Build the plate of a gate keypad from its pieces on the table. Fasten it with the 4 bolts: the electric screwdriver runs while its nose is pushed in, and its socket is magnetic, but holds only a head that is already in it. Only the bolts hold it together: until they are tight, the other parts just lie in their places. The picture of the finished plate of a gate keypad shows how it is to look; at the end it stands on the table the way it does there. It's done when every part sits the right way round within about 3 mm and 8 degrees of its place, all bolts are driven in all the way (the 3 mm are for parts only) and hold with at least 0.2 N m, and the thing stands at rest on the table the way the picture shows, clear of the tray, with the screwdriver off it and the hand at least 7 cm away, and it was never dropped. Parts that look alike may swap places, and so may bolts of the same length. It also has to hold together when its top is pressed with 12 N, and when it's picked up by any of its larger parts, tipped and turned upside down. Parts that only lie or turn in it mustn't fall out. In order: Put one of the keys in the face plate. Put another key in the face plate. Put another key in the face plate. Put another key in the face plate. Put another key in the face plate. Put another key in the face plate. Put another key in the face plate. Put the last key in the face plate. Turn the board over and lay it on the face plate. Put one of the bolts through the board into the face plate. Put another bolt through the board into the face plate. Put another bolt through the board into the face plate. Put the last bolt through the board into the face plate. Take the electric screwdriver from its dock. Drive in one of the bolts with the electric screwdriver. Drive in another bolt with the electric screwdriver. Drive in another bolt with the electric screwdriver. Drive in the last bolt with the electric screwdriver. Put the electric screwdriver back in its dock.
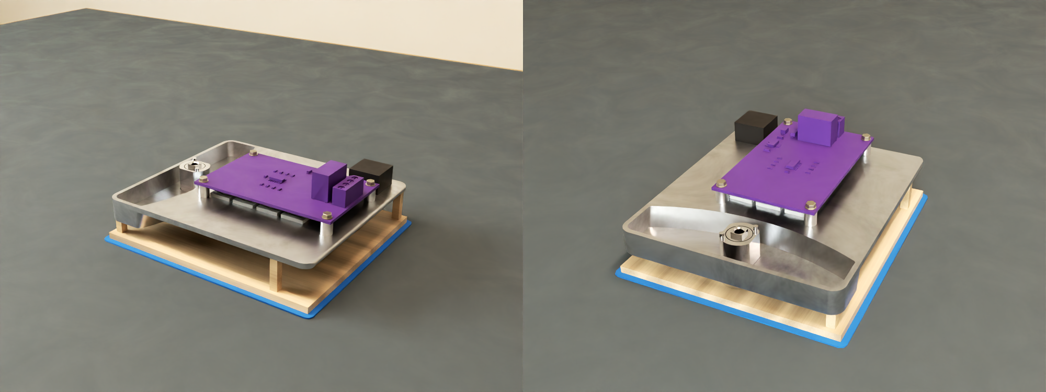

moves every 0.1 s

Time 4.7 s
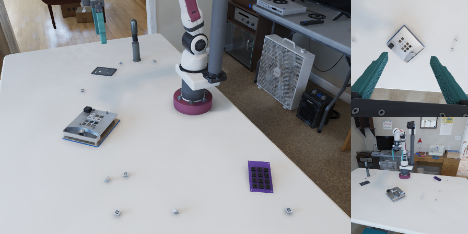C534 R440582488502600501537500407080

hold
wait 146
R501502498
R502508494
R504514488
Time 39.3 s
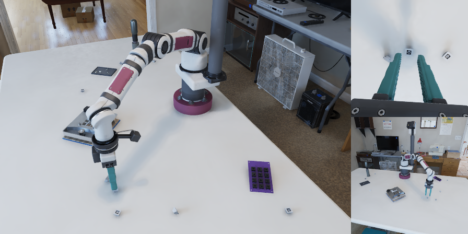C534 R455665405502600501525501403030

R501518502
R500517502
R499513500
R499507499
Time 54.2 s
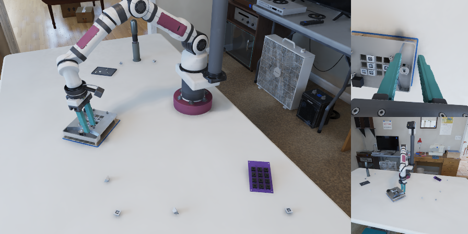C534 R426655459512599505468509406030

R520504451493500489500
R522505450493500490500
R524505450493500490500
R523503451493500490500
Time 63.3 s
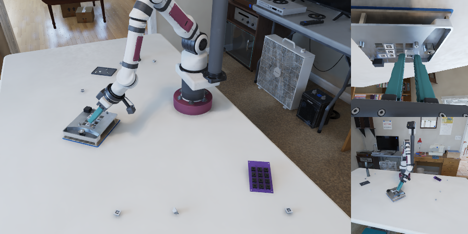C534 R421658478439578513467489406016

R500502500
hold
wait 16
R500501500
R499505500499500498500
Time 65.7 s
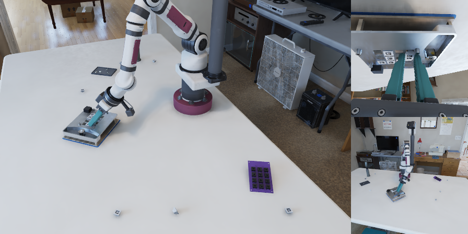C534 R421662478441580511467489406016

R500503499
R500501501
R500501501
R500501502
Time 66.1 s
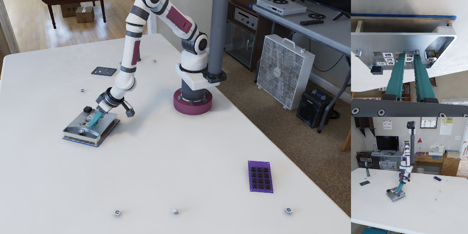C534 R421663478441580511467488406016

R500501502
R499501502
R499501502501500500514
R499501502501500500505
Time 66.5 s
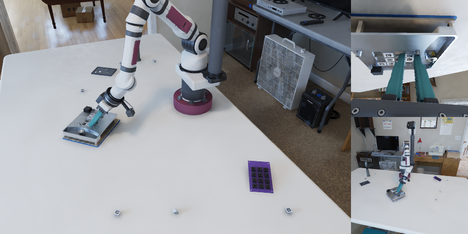C534 R421663478441580511467488406016

hold
hold
hold
hold
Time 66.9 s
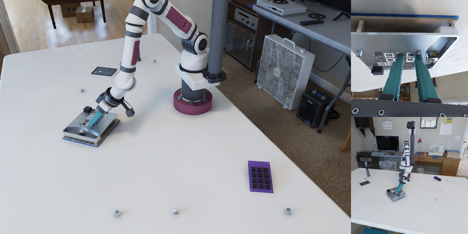C534 R421663479441580511467489406021

hold
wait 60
R501499500
R502492498
R504484495500499500500
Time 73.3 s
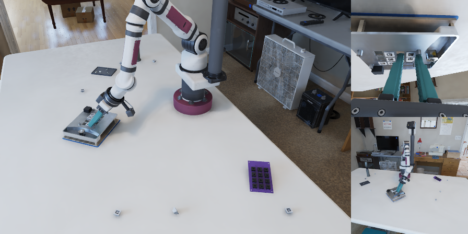C534 R421662478441580511467489406021

R512481487500497500500
R520483478500496500509
R527488469501495500500
R532494463501493500500
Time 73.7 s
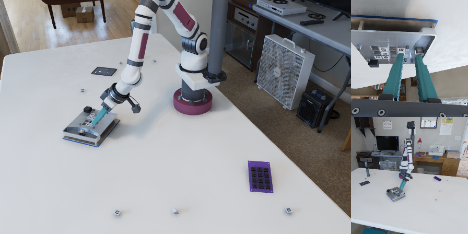C534 R428655470440579509472489404022

R536499461501491500500
R538501461501491500500
R539501459501490500500
R539500457501490500500
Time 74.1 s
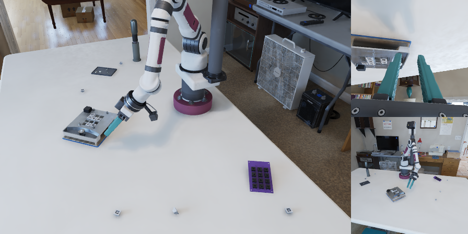C534 R444655454438579503484491402030

R538501457502489500500
R537502457502489500500
R538502456501488500500
R538502455501488500500
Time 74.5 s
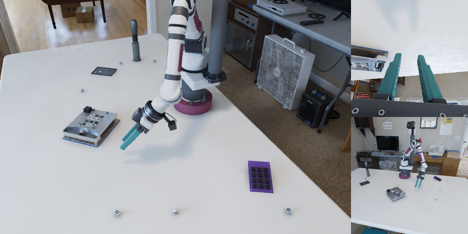C534 R459655437438578496499494400030

R539501456501489500500
R539500457501489500500
R538500456501489500500
R537499454501489500500
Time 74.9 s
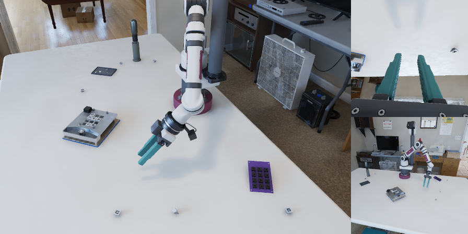C534 R475655419438578488514497401030

R536501453501489500500
R537502454501489500500
R537504455500490500500
R535504456500491500500
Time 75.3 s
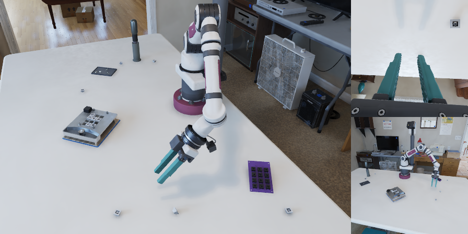C534 R490656401440578482528499404030

R531505462500493500500
R527507470500494500500
R520509478500495500500
R514509484499496500500
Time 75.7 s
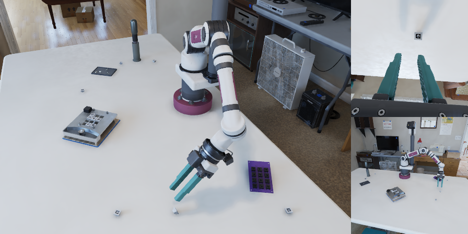C534 R501658389441578478535500406030

R508507490
hold
hold
hold
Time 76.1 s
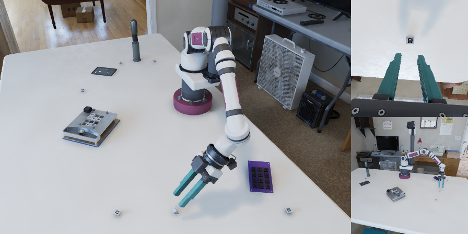C534 R503660386441577476537499407030

hold
hold
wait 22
R500501500
R500508500500499500500
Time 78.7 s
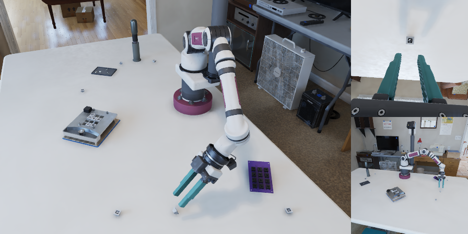C534 R503660386441577476537499407030

R500515500500498500500
R499521501500497500500
R499523501500497500500
R499520500
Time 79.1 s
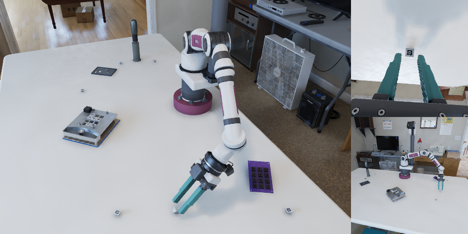C534 R502669386442577474540500409030

R500513499
R500506499
hold
hold
R500500500500500500480
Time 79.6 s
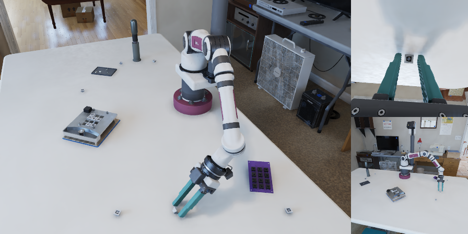C534 R502671386442577474541499409030

hold
hold
hold
hold
R500500500500500500493
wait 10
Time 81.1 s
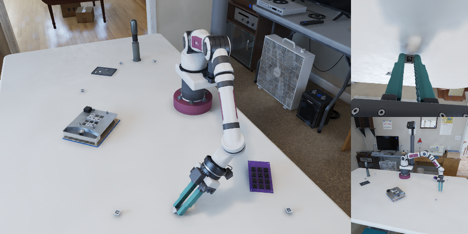C534 R502671386442577474541499409016

R500497500
R499490501501500500500
R496482505502499499500
R490477513504497497500
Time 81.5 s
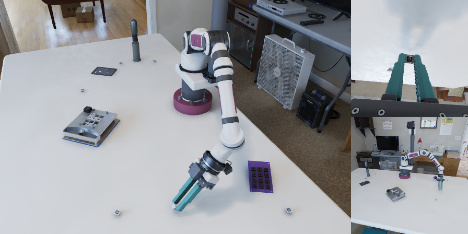C534 R501666387443578474542500409016

R483475522506496496500
R475479533508495494500
R469485540510494493500
R465492544511493493500
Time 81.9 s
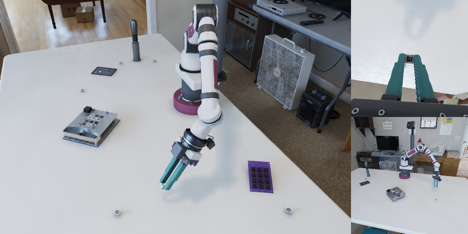C534 R491659401453585478550506414016

R462495546512493492500
R462497545513492492500
R464497543513492492500
R467498539512492492500
